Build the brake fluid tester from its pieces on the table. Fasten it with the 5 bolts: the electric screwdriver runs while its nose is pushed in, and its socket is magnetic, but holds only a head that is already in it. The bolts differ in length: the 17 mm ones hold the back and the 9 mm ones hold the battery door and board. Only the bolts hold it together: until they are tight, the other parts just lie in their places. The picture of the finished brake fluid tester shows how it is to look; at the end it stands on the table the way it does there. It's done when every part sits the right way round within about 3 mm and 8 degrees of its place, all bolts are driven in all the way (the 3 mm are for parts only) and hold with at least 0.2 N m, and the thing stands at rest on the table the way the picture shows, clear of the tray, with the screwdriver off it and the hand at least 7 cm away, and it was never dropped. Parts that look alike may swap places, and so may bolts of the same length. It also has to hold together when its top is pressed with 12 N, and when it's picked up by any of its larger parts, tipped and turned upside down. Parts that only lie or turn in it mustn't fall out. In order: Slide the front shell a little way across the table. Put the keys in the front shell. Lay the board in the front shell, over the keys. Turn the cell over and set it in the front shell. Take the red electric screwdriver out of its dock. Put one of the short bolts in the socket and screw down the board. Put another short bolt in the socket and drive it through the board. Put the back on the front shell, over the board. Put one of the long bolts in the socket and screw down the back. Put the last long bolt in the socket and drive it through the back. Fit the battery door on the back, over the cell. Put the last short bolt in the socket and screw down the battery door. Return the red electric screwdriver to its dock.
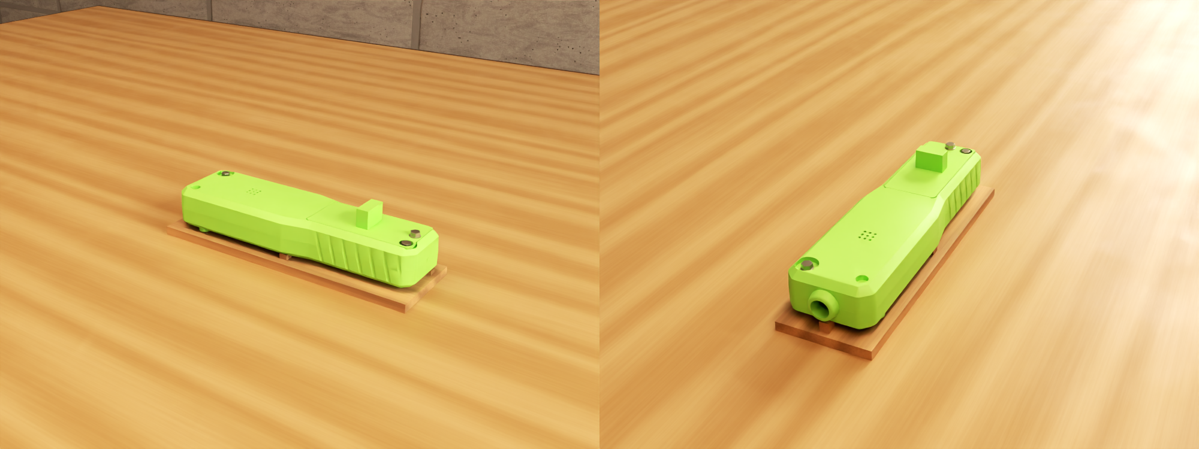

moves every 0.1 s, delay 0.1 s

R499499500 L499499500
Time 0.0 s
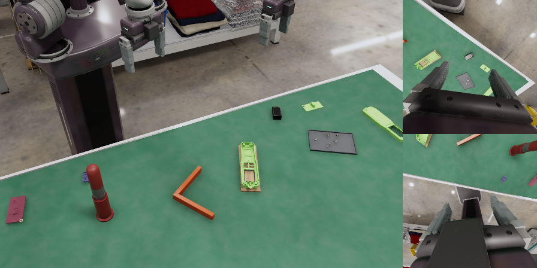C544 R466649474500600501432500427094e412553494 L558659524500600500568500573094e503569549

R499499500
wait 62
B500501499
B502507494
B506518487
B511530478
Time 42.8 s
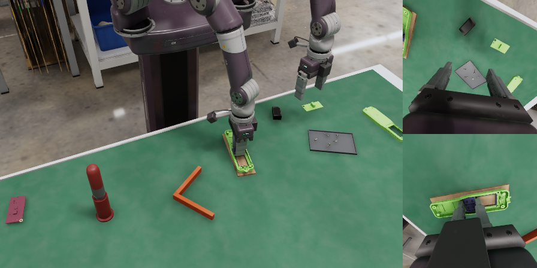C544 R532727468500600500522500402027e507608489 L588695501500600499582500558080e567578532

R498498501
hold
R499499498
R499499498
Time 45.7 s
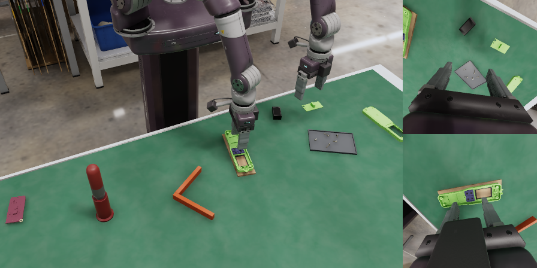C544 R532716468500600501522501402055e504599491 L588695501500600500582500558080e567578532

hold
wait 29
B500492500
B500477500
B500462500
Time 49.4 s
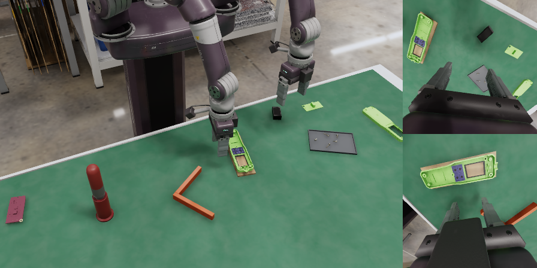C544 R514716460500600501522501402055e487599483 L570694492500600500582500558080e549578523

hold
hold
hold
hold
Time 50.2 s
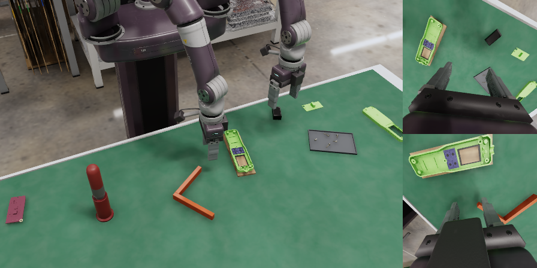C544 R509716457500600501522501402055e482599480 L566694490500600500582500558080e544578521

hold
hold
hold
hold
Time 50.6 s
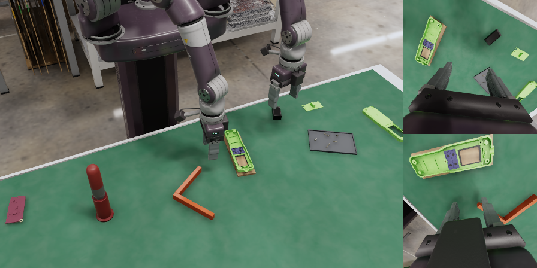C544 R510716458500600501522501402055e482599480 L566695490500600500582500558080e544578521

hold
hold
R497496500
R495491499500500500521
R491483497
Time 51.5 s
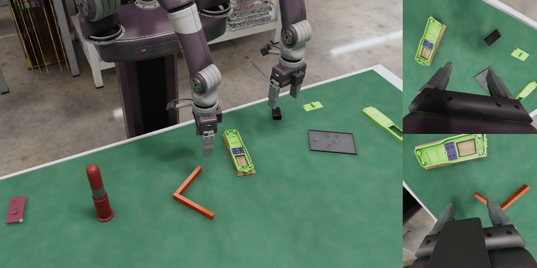C544 R504705455500600501522501402076e477591481 L566695490500600500582500558080e544578521

R471462482
R469464480
R467467479500501501500
R464471478
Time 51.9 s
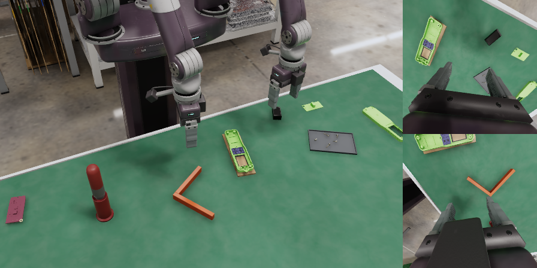C544 R492689447501600501522501402076e465579481 L566695490500600500582500558080e544578521

R461473477
R458476478
R457479479
R456482479
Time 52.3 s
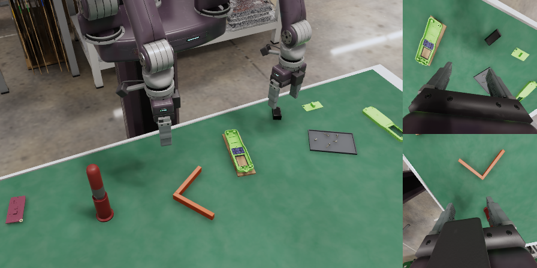C544 R476678438501600501521501402076e454572480 L566695490500600500582500558080e544578521

R455486478
R454489479
R453491480500501501500
R452494481
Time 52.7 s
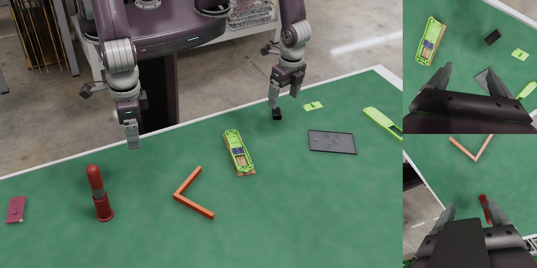C544 R458673429501600501521501402076e443569478 L566695490500600500582500558080e544578521

R451499483
R451503484
R451506485
R450510486
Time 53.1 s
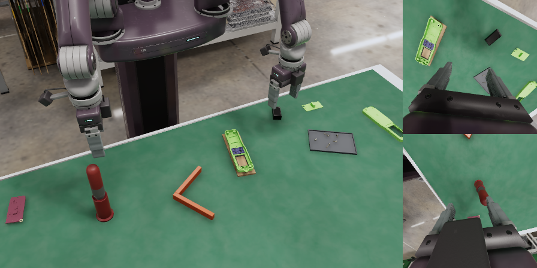C544 R438673421501600501520501402076e433570475 L566694490500600500582500558080e544578521

R450512488
R451515490499501501500
R453519491
R454521493
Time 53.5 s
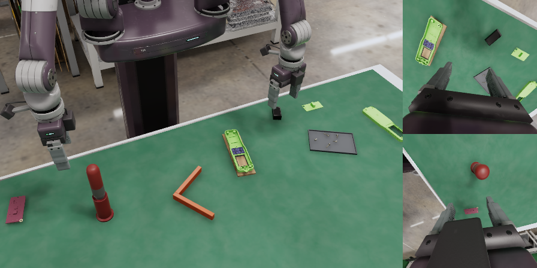C544 R417679416501600501520500402076e423575469 L566694490500600500582500558080e544578521

R455522494
R456525495
R458529496
R461532497
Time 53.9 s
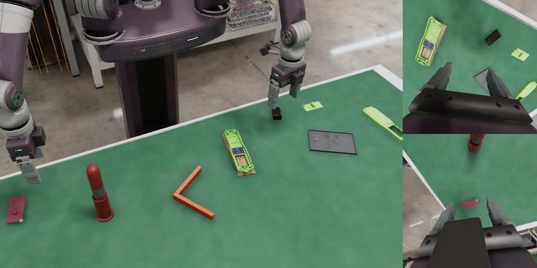C544 R399689414501600501520500402076e413583464 L566694490500600500582500558080e544578521

R464535498
R466537498499501501500
R467538498
R473535499
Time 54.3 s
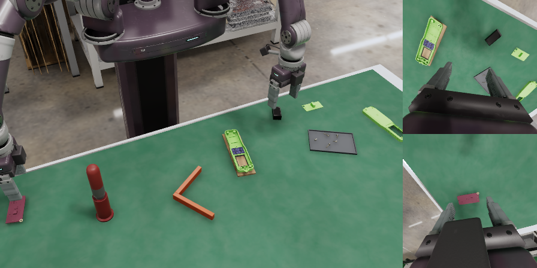C544 R384704412501600501519500402076e403596459 L566694490500600500582500558080e544578521

R481530499
R488521499
R492513500
R496506500
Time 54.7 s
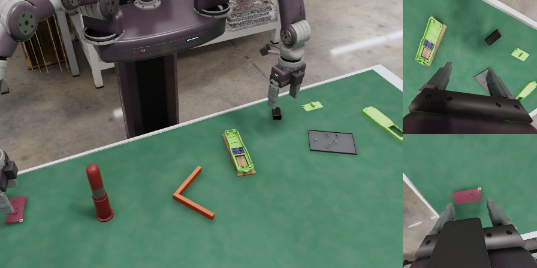C544 R376715411501600500519500402076e397608457 L566694490500600500582500558080e544578521

R499502500
R501500501500500500500
hold
hold
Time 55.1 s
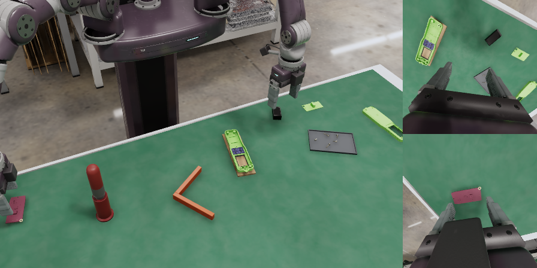C544 R376717411501600500519500402076e396610456 L566694490500600500582500558080e544578521

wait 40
R500499501500500500460
R500502500500500500460
R499506500500500500460
R500512499500500500484
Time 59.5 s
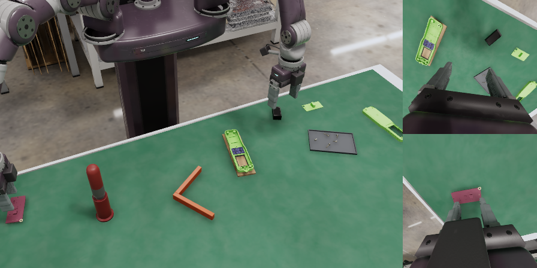C544 R376717411501600500519500402035e396611456 L566694490500600500582500558080e544578521

R500517498
R500518498
R499516499
R499512500
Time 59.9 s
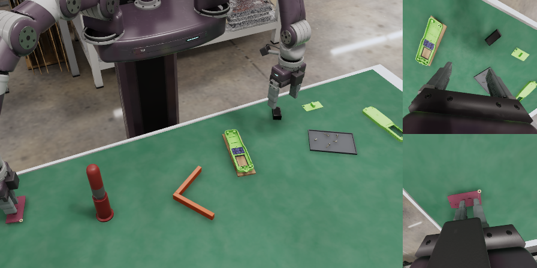C544 R376724410501600501519501402019e395617455 L566694490500600500582500558080e544578521

R499509501
R500505501
R500503501
hold
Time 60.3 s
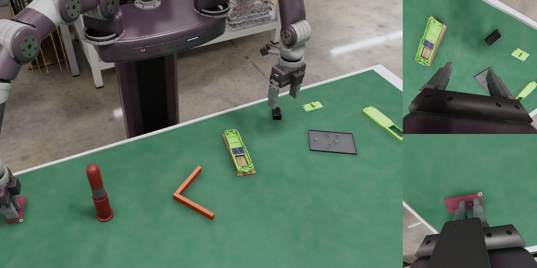C544 R375729410501600501519501402019e395622454 L566694490500600500582500558080e544578521

hold
hold
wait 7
R501500501499500500488
hold
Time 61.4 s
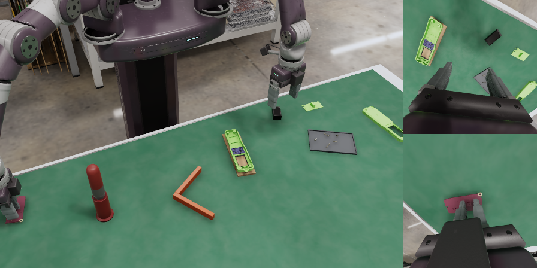C544 R375729410501600501519500402019e395622454 L566694490500600500582500558080e544578521

hold
hold
hold
hold
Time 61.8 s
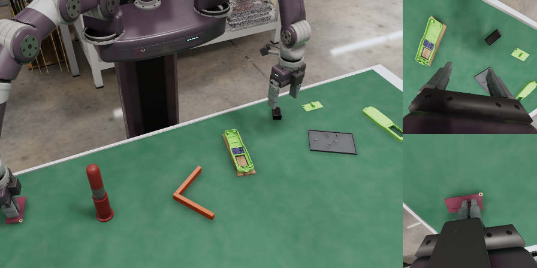C544 R375729410501600500519500402008e395622454 L566694490500600500582500558080e544578521

hold
R501498502
R501495502
R500487501
R500478501
R500471501
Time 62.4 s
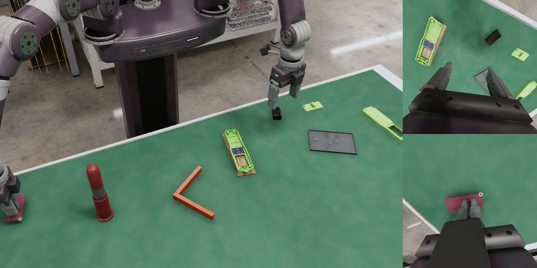C544 R375726410501600500519500402008e395619455 L566694490500600500582500558080e544578521

R500469501
R501475501
R501484501
R501492502
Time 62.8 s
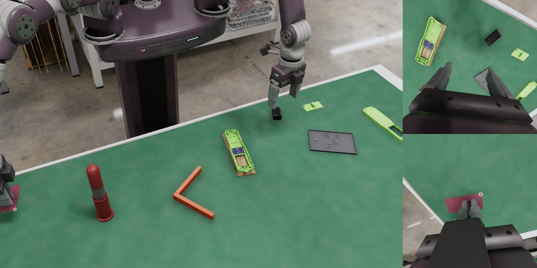C544 R375715410501600500519499402009e396610456 L566694490500600500582500558080e544578521

R500496501
hold
hold
hold
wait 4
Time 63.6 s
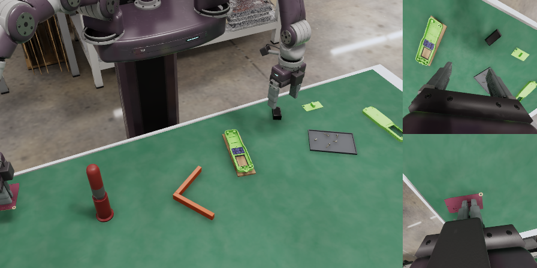C544 R375714410501600500519500402009e396609457 L566694490500600500582500558080e544578521

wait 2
B500505500
B500518500
B500534500
B500546501
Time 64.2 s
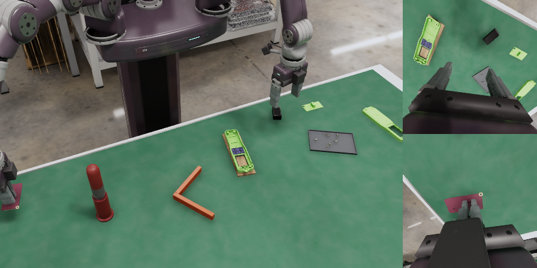C544 R378715411502600500519500402009e399609458 L569694492501600500582499558080e547578522

B500549501
B500544501
B500530501
B500513500
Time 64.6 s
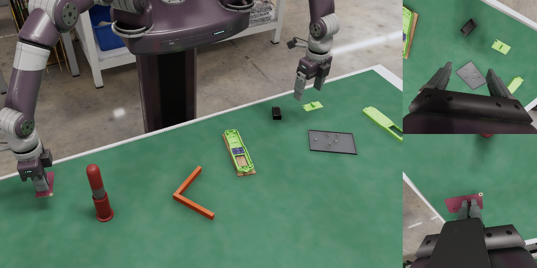C544 R398713420500600500519500402009e416609466 L589695501499600500581501558080e564578530

hold
hold
hold
hold
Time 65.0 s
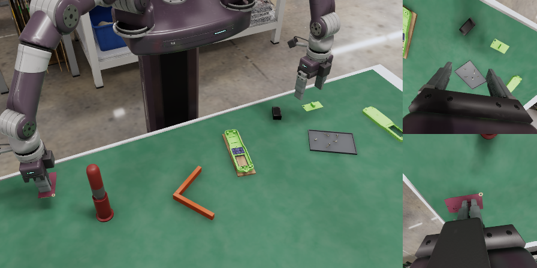C544 R398715420501600500519500402008e419609467 L588694501500600500582499558080e567578532

hold
hold
hold
hold
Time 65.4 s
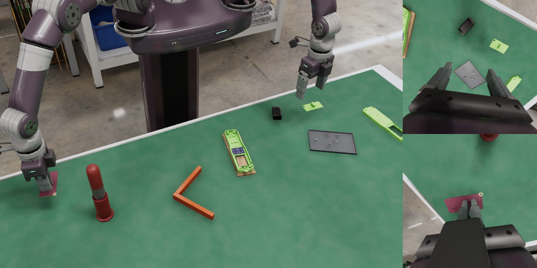C544 R399714421501600500519500402009e419609467 L589694501500600500582500558080e567578532

hold
hold
hold
hold
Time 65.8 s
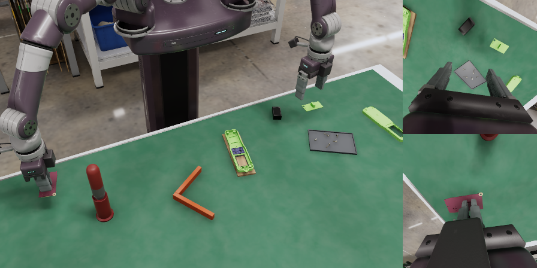C544 R398714421501600500519500402008e419609467 L588694501500600500582500558080e567578532

R503497503
R506494506
R514490510
R521486513
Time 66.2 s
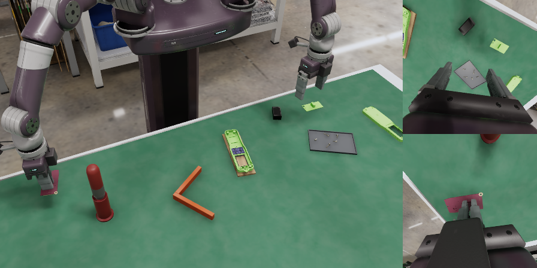C544 R400713422501600500519500402009e420607468 L588694501500600500582500558080e567578532

R529484516
R536483518
R542483518
R546485517
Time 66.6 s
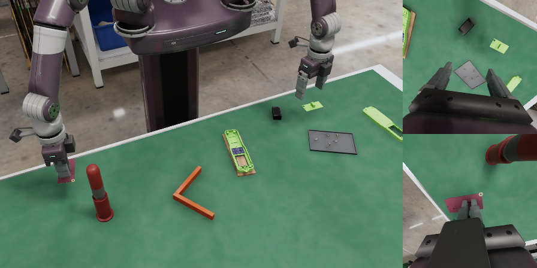C544 R413707428500600499519499402009e426597470 L588694501500600500582500558080e567578532

R548487516501499499500
R549489516
R549491516
R548493515
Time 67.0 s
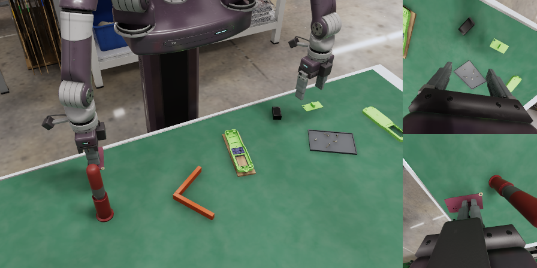C544 R433702434500600500520500402009e438588473 L588694501500600500582500558080e567578532

R548494515
R548495514
R549496514
R549498515
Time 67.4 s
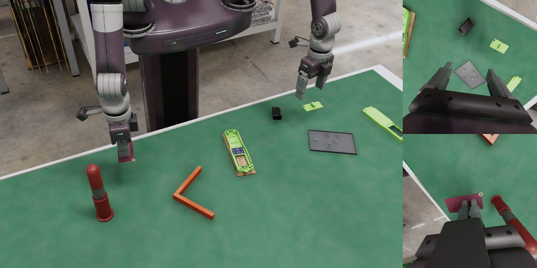C544 R453700440500600500520500402009e450583476 L589694501500600500582500558080e567578532

R549500515
R549501515
R548502514500499499500
R547502514
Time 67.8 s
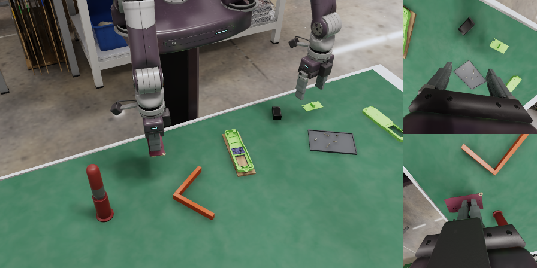C544 R473700446500600500520500402009e463582479 L589694501500600500582500558080e567578532

R548503514
R548505514501500499500
R548507514
R548507515
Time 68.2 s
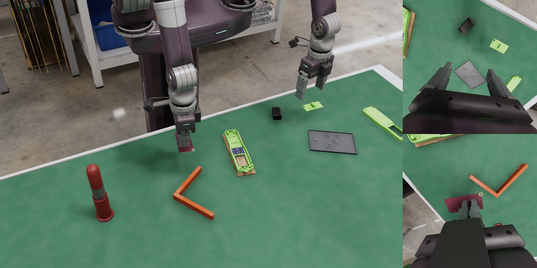C544 R493702451500600501520501402009e476584482 L589694501500600500582500558080e567578532

R548508515
R547510514500499499500
R546512511
R545514509
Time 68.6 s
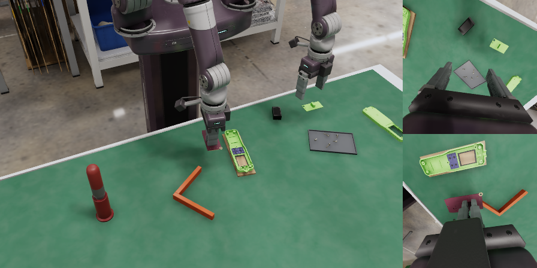C544 R513706457500600501521501402009e489588485 L589694501500600500582500558080e567578532

R541516506
R537517504
R529517502
R521515500500500499500
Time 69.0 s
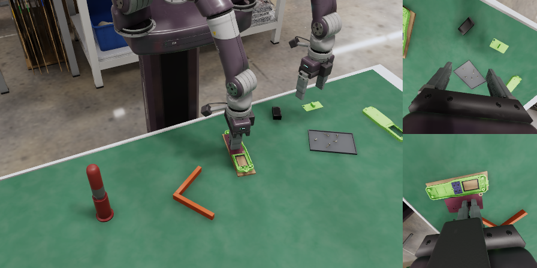C544 R529713459499600501521501402009e500598487 L589695501500600500582500558080e567578532

R512511500
R506506500
hold
hold
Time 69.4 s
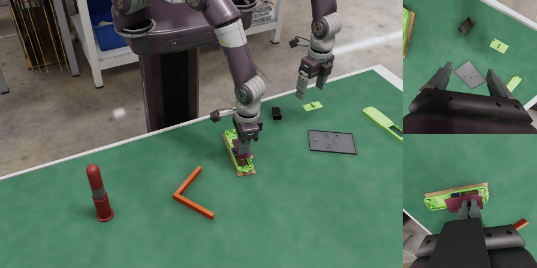C544 R534718459500600501521501402009e504604487 L589695501500600500582500558080e567578532

hold
hold
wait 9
R499502501500500502500
R499505501499500506500
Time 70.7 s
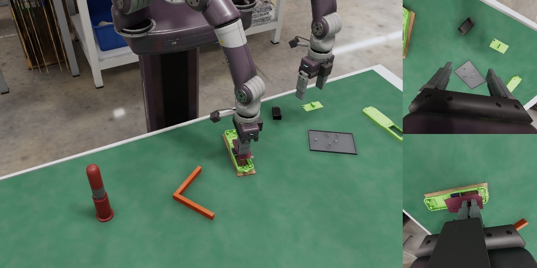C544 R534718459500600501521501402009e504604487 L589695501500600500582500558080e567578532

R498508502497500510500
R498510502496500513500
R498509501497500511500
R498508501498500506500
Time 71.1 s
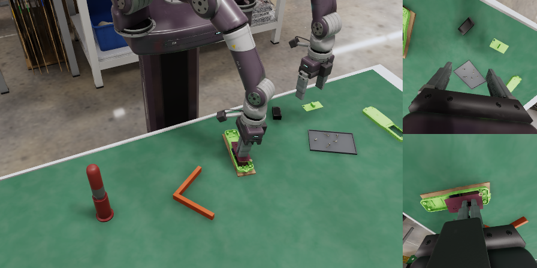C544 R534722459485599498521501402009e508609488 L589695501500600500582500558080e567578532

R499506501
R500504501
R501502500500500498500
R501501500501500496500
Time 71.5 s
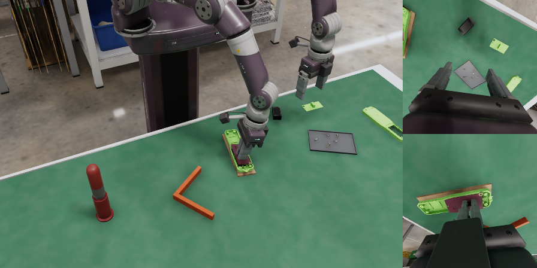C544 R534724459482598497521501402009e510614489 L589695501500600500582500558080e567578532

R500500500502500494500
R500500500502500491500
R500501500502500490500
R499502500502500491500
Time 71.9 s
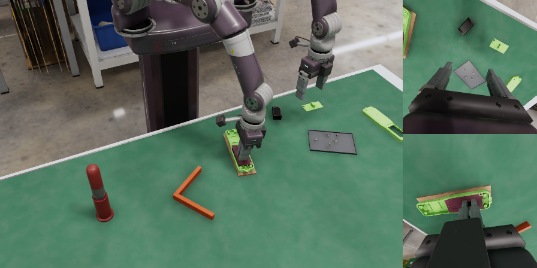C544 R535725459492600499521501402009e508612487 L589695501500600500582500558080e567578532

R499501500502500494500
R499501500501500496500
hold
hold
